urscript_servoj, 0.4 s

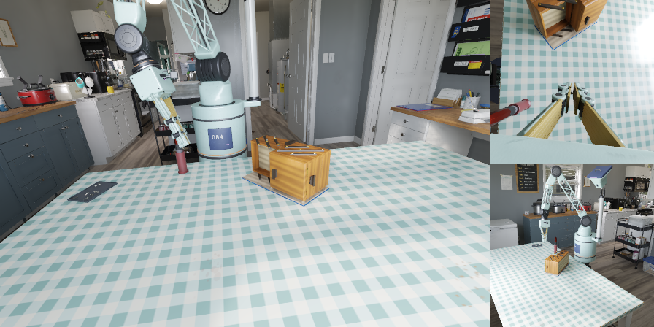R joints 28 29 139 61 24 11, 528 -123 201, 16 32 -93, 98 -17 11, 6. Torso joints 155. Base. Camera 1326 29 430, -92 7 -39, 10 99 -6
servoj([0.4829, 0.5133, 2.4228, 1.0693, 0.4205, 0.1994])
rq_move(246)
set_torso([0.155])
set_base([0.000, 0.000, 0.0000])

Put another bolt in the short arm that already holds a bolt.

servoj([0.2630, 0.4533, 2.4551, 1.0011, 0.2875, 0.4237])
rq_move(248)
